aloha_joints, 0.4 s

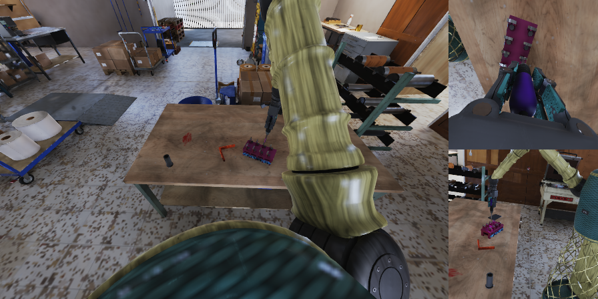R joints 129 14 -36 95 32 -41 86, 669 -641 1035, 1 1 -100, 57 -82 0, 29. Torso joints 770. Base. Head -27 47. Camera 122 -38 1618, 61 -31 -73, -45 -89 0
[2.256, 0.238, -0.635, 1.651, 0.565, -0.713, 1.494, 0.26, 0.770, 0.000, 0.000, 0.000, -0.471, 0.819]

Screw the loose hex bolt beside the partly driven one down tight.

[2.265, 0.228, -0.629, 1.680, 0.571, -0.695, 1.492, 0.13, 0.770, 0.000, 0.000, 0.000, -0.471, 0.819]
